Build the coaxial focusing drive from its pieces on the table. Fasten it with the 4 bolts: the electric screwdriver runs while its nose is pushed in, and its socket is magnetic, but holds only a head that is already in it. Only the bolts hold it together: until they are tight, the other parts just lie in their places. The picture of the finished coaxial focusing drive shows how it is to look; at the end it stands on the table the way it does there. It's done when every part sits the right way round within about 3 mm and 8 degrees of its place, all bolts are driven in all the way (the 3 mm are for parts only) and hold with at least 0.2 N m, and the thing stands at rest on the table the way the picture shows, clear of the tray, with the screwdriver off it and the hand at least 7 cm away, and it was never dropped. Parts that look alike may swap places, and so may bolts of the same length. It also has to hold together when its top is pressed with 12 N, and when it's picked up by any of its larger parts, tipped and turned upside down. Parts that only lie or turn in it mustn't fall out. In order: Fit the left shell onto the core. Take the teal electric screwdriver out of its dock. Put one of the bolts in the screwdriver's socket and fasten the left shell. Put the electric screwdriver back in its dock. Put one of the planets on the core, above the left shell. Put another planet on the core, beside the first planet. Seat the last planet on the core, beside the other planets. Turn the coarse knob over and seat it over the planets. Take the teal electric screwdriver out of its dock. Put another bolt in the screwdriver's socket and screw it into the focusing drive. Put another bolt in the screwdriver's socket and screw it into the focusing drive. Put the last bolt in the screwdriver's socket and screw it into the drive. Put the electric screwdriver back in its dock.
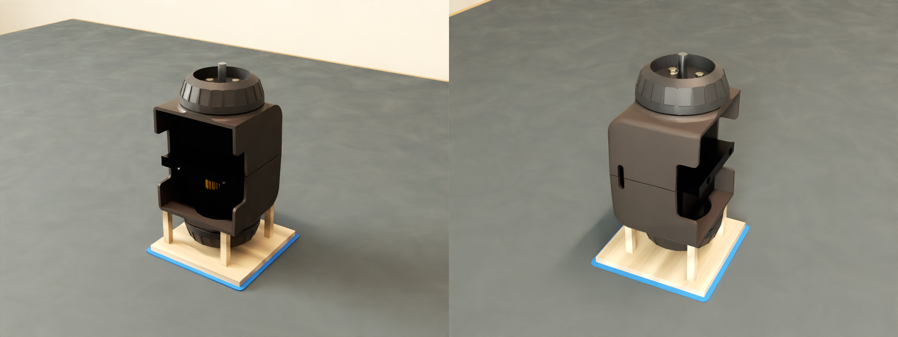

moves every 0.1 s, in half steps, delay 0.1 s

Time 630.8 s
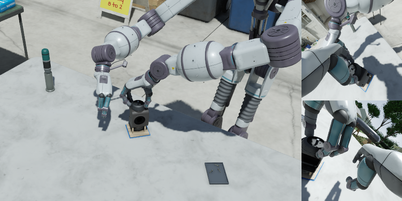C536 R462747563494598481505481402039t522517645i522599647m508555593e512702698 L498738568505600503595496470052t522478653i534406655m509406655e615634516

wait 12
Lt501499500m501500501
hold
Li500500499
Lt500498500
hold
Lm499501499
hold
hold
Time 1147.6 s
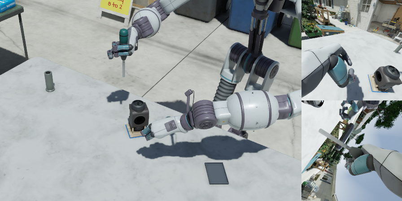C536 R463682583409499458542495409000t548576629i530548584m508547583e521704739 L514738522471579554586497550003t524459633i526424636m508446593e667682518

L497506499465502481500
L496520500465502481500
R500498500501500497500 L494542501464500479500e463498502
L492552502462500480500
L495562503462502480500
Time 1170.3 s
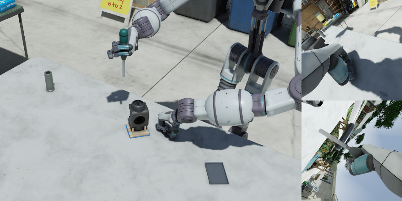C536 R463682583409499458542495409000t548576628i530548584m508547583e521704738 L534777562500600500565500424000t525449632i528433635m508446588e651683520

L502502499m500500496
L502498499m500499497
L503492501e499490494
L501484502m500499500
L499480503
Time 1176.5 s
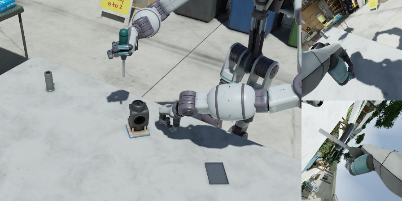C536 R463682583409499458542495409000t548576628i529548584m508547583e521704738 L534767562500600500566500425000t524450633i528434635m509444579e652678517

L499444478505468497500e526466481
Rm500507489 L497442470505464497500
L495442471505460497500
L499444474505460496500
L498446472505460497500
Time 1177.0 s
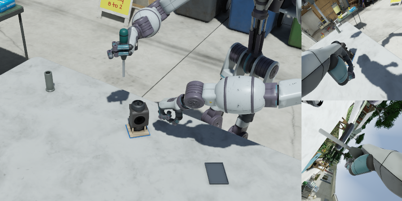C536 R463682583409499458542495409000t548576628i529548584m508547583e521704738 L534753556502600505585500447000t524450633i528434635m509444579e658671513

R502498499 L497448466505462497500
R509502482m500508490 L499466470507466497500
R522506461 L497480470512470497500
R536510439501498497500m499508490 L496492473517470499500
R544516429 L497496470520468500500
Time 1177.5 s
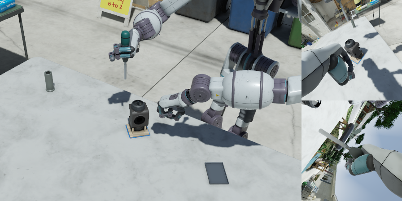C536 R466683578409499458542495409000t548576628i529548584m508547583e522706735 L533743549503599513597500476000t524450633i528434635m509444579e664667511

R549518420501496497500 L500498471522468499500e522502499
R551518415 L500496471522466501500
R546516414502496499500 L498500472522466501500
R546518414 L497500470522466499500
R546518414501496497500 L497500470523466498500
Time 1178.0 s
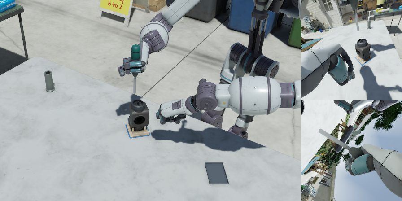C536 R477688557410499456544496410000t548576628i529548584m507547583e525714716 L532743542497595532600501505000t524450633i528434635m509444579e670668511

R550520413m500507489 L498502472524468500500
R553520411501496497500 L501506473524470504500
R555516410501496497500 L500502471527472510500
R552514412501496497500 L502504471528474513500
R551516415501496497500 L502506471531476514500
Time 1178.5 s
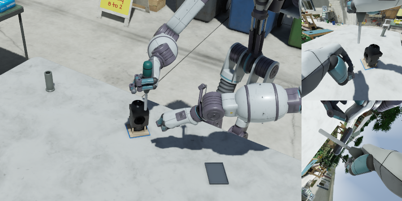C536 R490692534412499453547496412000t548576628i529548584m507547583e533720694 L531743536484585550595500531000t524450633i528434635m509444579e675671512

R551516416 L503506474531478514500e527518511
R552516418501496497500m501508490 L503504474531476514500
R544512429501496497500 L504502476529476515500t501496498
R531508448 L506506475531476514500
R516504473 L505506478531476514500
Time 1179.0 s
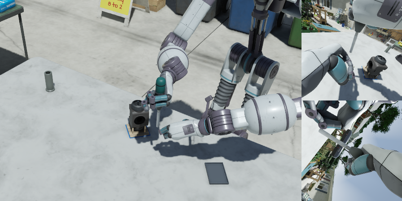C536 R501696514413500451549496413000t548576628i529548584m508547583e543723674 L531743530463566565587500550000t524450633i528434635m509444579e682677516

R505500491 L501506479531476514500
L500506480530480517500
Rm500508490 L499508478530482521500
L502510475529484524500
L504510476528486527500
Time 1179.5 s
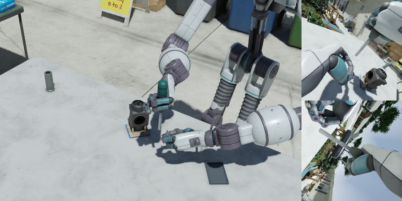C536 R503697512413500451549495413000t548576628i529548584m508547583e544723671 L530744524443541571577496564000t525450633i528434635m509444579e688692526

L502508477528486527500
L500510480531486528500
L496506482531486528500
Ri500507488m499507489 L496506486529486529500
L494504492527486525500
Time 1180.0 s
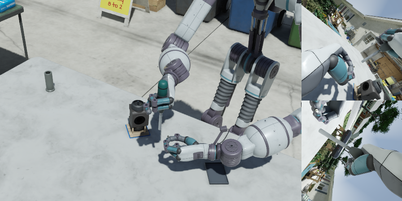C536 R503697512413500451549495413000t548576628i529548584m508547583e544723671 L530744518429508570570496571000t525450633i528434635m509444579e686714546

L492506497524488524500e460560580
L488500499519492518500e460546565
L483498501511494510500
Ri501507489m500508490 L474486510505498506500e471520531
L468486522
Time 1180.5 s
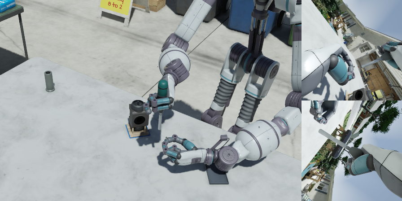C536 R503697512413500451549495413000t548576628i529548584m507547583e544723671 L527743516424487564565494576000t525450633i528434635m509444579e678726562

L469488528
R500496500500498500500m501508490 L474486521
L484492514
Ri502507488
R502498499501500497500 L498500501500498500500
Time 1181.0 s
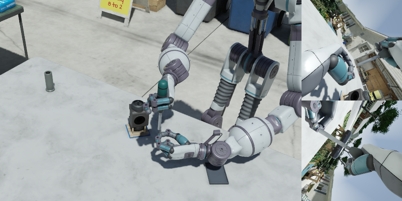C536 R503697512413499450550496413000t548576628i529548584m508547583e544723671 L520741521425486564565494575000t525450633i528434635m509444579e673728565

hold
R501498502
hold
hold
Ri501507489m500507489
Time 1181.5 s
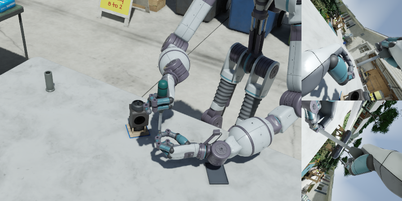C536 R503697512413499450550495413000t548576628i530548584m508547583e544723671 L520741521424486563565494576000t525450633i528434635m509444579e673729566

hold
hold
hold
Rm499508490
hold
hold
hold
hold
hold
hold
Rm500508489
Ri501507489
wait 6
Rm501508490
hold
hold
hold
hold
hold
Rm500507489
hold
hold
hold
Rm500508490
hold
hold
hold
hold
Rm499508490
hold
hold
hold
hold
hold
Rm500507489
hold
hold
hold
Rm500508490
hold
hold
hold
L501496502
Rm501508489 L501494502
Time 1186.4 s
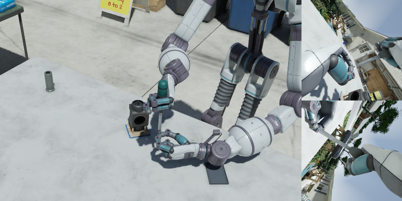C536 R503697512413499450550495413000t548576628i529548584m507547583e544723671 L520741521424486563565494576000t525450633i528434635m509444579e673729566

L501492502501500497500
L500490500
hold
hold
L500500500
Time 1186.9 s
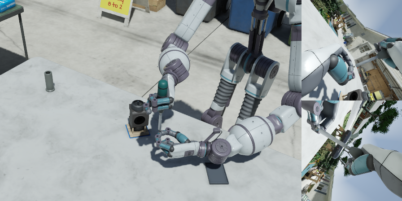C536 R503697512413499450550495413000t548576628i529548584m508547583e544723671 L520739521424486563565493576000t525450633i528434635m509444579e674728564

R500498500m500508490 L500498500t502495498
hold
hold
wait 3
Ri500507488m499507489
hold
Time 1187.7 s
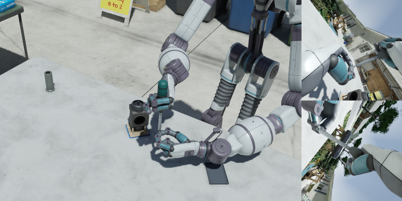C536 R503697512413499450550495413000t548576628i529548584m508547583e544723671 L520739521424486563565493576000t525449633i528434635m509444579e674728564

hold
hold
hold
Ri501507489m500508490
hold
hold
Rm501508490
hold
Ri501507488
hold
hold
Ri502507489 Lt501496498
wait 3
Rm500507489
Ri501507489
Rm499507489
hold
hold
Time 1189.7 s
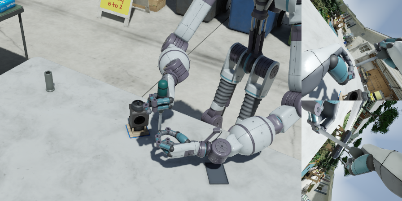C536 R503697512413499450550495413000t548576628i530548584m507547583e544723671 L520739521424486563565493576000t525449633i528434635m509444579e674728564

hold
hold
hold
Rm500508490
hold
hold
hold
Ri501507489
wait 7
Lt500495497
hold
hold
hold
hold
hold
Rm501508490
hold
hold
L500496500t500497498i500503499
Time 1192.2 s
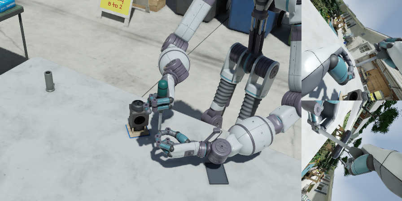C536 R503697512413499450550495413000t548576628i530548584m508547583e544723671 L520739521424486563565493576000t525449633i528434635m509444579e674728564

L500494500i500502499
Rm500508490 L500494500
L500496500
Ri500507489 L500496500m500501501
L500494500t500498499m500501502
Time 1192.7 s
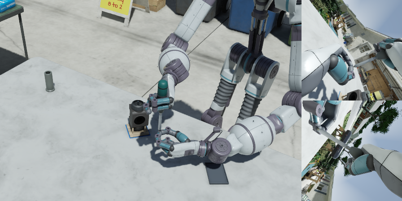C536 R503697512413499450550495413000t548576628i529548584m508547583e544723671 L520738521424486563565493576000t525449633i528434635m509444579e675728564

Rm500507489
L501496502t501498499m500500502
L501496502i500501500
hold
Ri501507488 L500494500i500501499
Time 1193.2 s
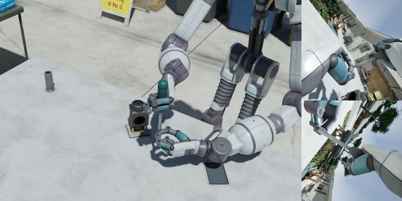C536 R503697512413500450550495413000t548576628i529548584m508547583e544723671 L520737521424486563565493576000t525449633i528434635m509445582e675728564

Rm500508490 L500494500
L500494500m500500501
Lt500498499i500502499
L501496502
hold
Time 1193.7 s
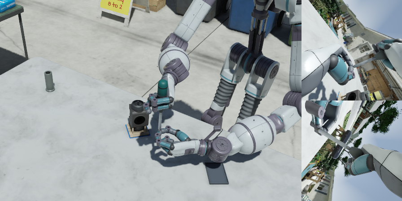C536 R503697512413500450550495413000t548576628i529548584m508547583e543722671 L520736521424486563565493576000t525449633i528433635m509445583e675727563

hold
L500496500
Ri502507489
hold
hold
hold
hold
hold
hold
hold
hold
hold
Ri501507489
hold
hold
hold
hold
hold
hold
Rm500507489
hold
hold
hold
hold
hold
hold
hold
Rm500508490
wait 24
Ri501507488
hold
hold
hold
Lt500496498i501503499
L500496500t500495497i501505498m500500498
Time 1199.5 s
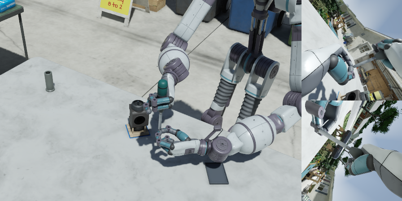C536 R503697512413501450550495413000t548576628i529548584m508547583e543722671 L520736521424486563565493576000t525449633i528433635m509445583e676727563

L500494500m500499497
L498492501
Lm500500498
Lm500500499
hold
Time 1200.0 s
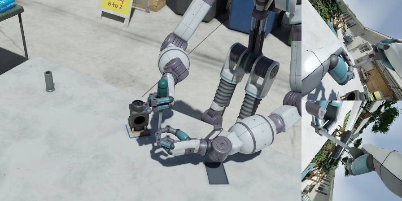C536 R503696512413501450550495413000t548576628i529548584m507547583e543722671 L520736521424486563565493576000t524449633i528434635m509444579e676727563

Lt501496498
L500496500i501504497
Lt502497499i501503499m500500501
Lm500501503
hold
Li500503498m500501503
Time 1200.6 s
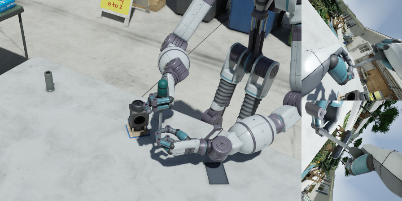C536 R503697512413501450550495413000t548576628i529548584m508547583e543722671 L520735521424486563565493576000t523449633i528434636m509445581e676727563

Ri501507489 L500500500
hold
L502502499m500500501
hold
hold
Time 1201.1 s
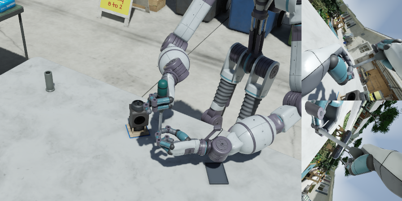C536 R503697512413501450550495413000t548576628i529548584m508547583e543722671 L520736521424486563565493576000t523449633i528434636m509446583e675727563

L500500500
hold
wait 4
Lt503497498
hold
hold
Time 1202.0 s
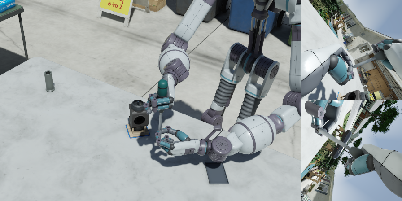C536 R503697512413500450550495413000t548576628i529548584m508547583e544722671 L520736521424486563565493576000t523449633i528434635m509446584e675727563

hold
hold
hold
hold
hold
Ri502507489
hold
hold
hold
Lt503497499
Ri501507489
hold
hold
hold
hold
hold
hold
hold
hold
hold
hold
Ri501507489
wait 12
Ri500507489
hold
hold
hold
hold
Ri501507489
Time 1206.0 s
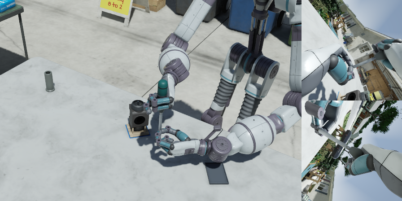C536 R503697512413500450549495413000t548576628i529548584m508547583e544722671 L520736521424486563565493576000t524449633i528434635m509446584e675727563

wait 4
L501498502500500496500
Ri501507489 L503496501504500489500
L503494501504500485500
L503496501505500482500
Ri502507489 L503496501505500482500
L503496501505500482500
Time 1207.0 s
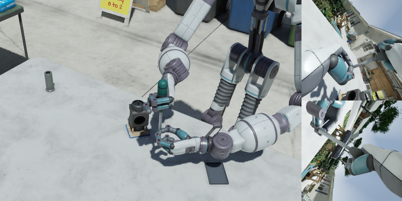C536 R503697512413501450550495413000t548576628i529548584m508547583e543722671 L520736522423491563564485576000t524449633i528434635m509446584e680723556

L502494499502500486500
L502492499
L500492500
L499492503
L500490500
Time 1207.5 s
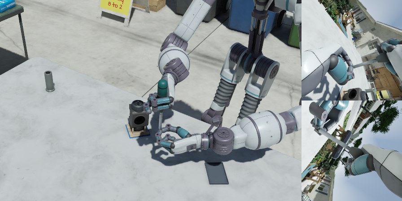C536 R503697512413501450550495413000t548576628i530548584m508547583e543722671 L521736521422497563562477575000t523449633i528434635m509446584e685715547

L500490500
L500490500
Ri501507489 Li501504497m500500499
Lt504496498i501505497m500499498
Lm500499497
